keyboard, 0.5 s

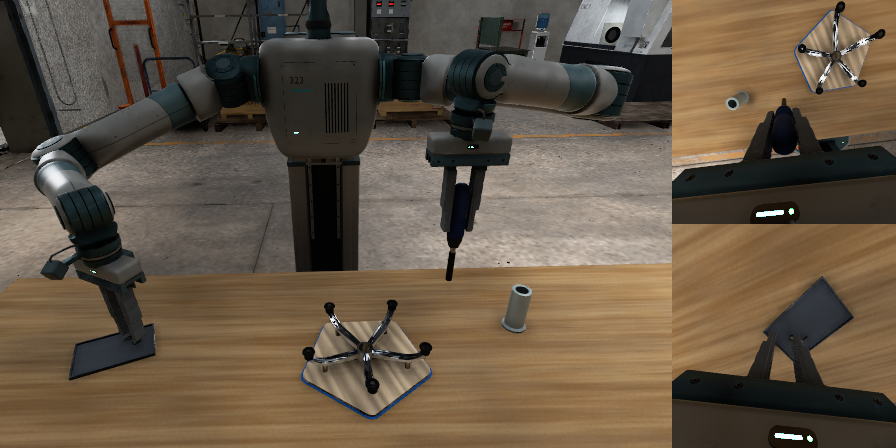R -407 535 591, 5 100 -1, -89 5 46, 28. L 218 339 648, 0 100 0, -100 0 -2, 31. Camera 586, -1 46 89, 100 1 0

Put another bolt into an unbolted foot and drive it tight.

R> a7 f11 w2 e2 j1 L> x16
